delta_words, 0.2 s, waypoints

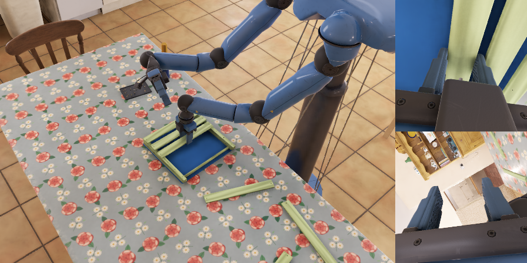R -105 1086 1174, 37 15 -92, 24 94 25, 58. L -20 1373 1217, 0 100 0, -65 0 76, 39. Base. Camera 1414, 2 74 68, 100 -2 0

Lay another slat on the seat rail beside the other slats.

R right 0 L right 1 up 1 near 2 tipaway 0 close 14 B500500500
